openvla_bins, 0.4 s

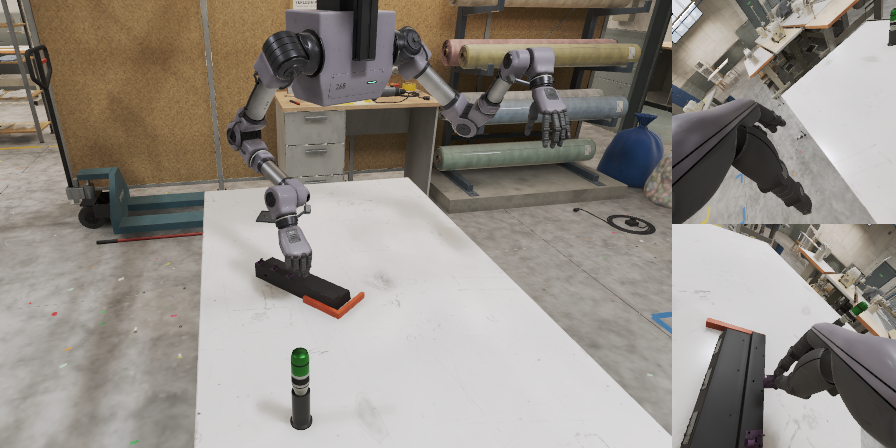R -97 139 1344, 0 89 46, 48 41 -78, 0, tips 14 42 124, 21 52 126, 5 44 68, -12 41 61, -27 39 55. L 580 -249 1343, -1 89 45, -15 -45 88, 96, tips 15 12 123, 26 -105 124, 5 -106 125, -16 -106 122, -40 -102 103. Base. Camera 831, 2 -89 -45

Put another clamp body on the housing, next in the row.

131 145 139 128 130 129 0 128 128 128 128 128 128 128 128 128 128 128 128 128 128 128 128 128 128 128 128 128 255 128 128 128 128 128 128 128 128 128 128 128 128 128 128 128 128 128 128
